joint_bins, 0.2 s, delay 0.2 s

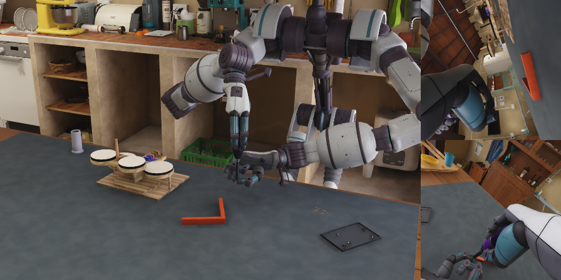R joints 85 29 -44 109 43 -92 34, 767 -42 1014, 3 2 -100, 94 34 4, 25, tips 23 35 153, 33 79 154, 9 81 153. L joints 97 37 -104 110 -48 -48 45, 775 -44 886, 99 0 -14, -4 96 -26, 0, tips 27 -50 133, 28 -66 135, 9 -55 80. Torso joints 418. Base. Camera 2017 472 1547, -84 -41 -37, -44 90 0

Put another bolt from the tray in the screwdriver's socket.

129 128 129 128 129 127 128 21 128 128 128 128 128 128 128 128 128 131 128 126 129 135 129 119 0 128 128 128 128 128 128 128 128 128 128 128 128 128
